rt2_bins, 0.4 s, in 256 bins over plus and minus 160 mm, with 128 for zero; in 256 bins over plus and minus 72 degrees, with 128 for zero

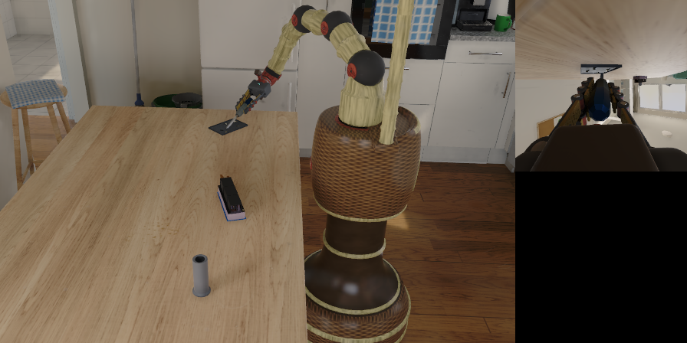R 491 -397 57, 45 83 -34, -88 48 0, 29. Base. Camera 330 1735 944, 4 -87 -49, -100 -5 1

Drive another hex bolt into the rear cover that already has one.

0 127 138 123 128 128 128 227 128 128 128
